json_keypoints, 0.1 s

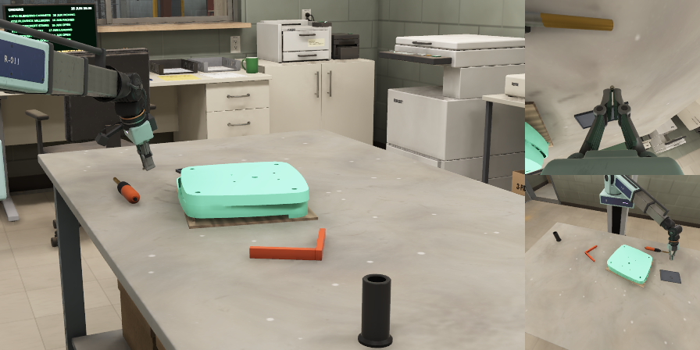R 575 621 47, 30 29 -91, -13 96 27, 2. Base. Camera 43 -1250 473, 40 88 -23, 91 -42 -1
{"arm": {"points": [538.0, 585.7, 156.1, 575.9, 610.5, 44.5, 573.1, 631.3, 50.3]}, "base": [0.0, 0.0, 0.000]}

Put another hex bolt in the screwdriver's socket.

{"arm": {"points": [512.1, 585.9, 152.1, 559.1, 619.0, 46.3, 550.9, 636.8, 50.0]}}
